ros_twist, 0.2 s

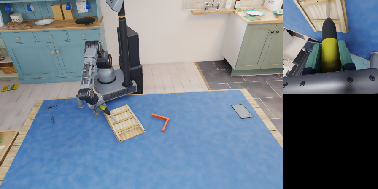R 233 416 191, -46 -24 -86, 89 -15 -43, 32. Base. Camera 454 1475 1085, -35 -71 -61, -89 46 -3

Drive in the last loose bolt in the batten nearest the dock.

twist: {linear: {x: 0.030, y: -0.014, z: -0.015}, angular: {x: 0.06, y: 0.20, z: 0.03}}
gripper: {position: 0.000}
cmd_vel: {linear: {x: 0.000, y: 0.000}, angular: {z: 0.00}}
